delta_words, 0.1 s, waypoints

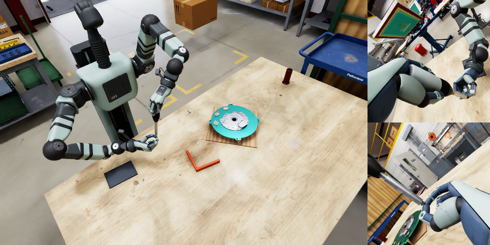R -185 822 706, 78 -15 60, 61 1 -79, 0, tips 15 35 90, 17 45 91, 6 38 53, -9 36 47. L -166 664 716, -19 98 -10, 52 18 83, 27, tips 14 -19 105, 21 -59 105, 6 -58 106, -9 -36 46. Base. Camera 983, -5 72 69, 100 7 0

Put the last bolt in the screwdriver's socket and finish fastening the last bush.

R left 1 up 1 away 1 tipaway 0 open 1t502509495i501489492m500500501r500500501 L left 1 tipaway 0 close 15t503470489i498516495m498515494r500501501 B500500500
